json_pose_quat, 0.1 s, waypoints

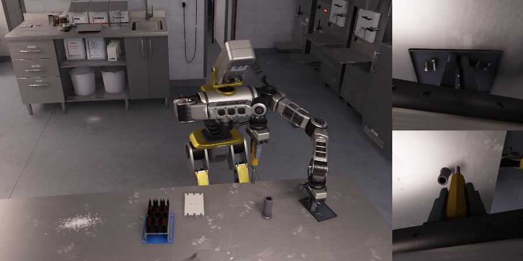R 469 -29 1051, 0 0 -100, -100 -2 0, 30. L 557 225 775, 0 0 -100, -99 13 0, 8. Base. Camera 1615 -610 1864, -84 24 -49, 28 96 0
{"right": {"position": [0.469, -0.029, 1.051], "rotation": [0.001, 0.715, -0.699, 0.001], "gripper": 0.030}, "left": {"position": [0.557, 0.225, 0.775], "rotation": [0.001, 0.659, -0.752, 0.001], "gripper": 0.008}, "base": [0.000, 0.000, 0.000]}

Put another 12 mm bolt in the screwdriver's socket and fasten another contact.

{"right": {"position": [0.469, -0.030, 1.052], "rotation": [0.001, 0.714, -0.700, -0.001], "gripper": 0.000}, "left": {"position": [0.561, 0.230, 0.783], "rotation": [0.001, 0.657, -0.754, 0.002], "gripper": 0.000}}
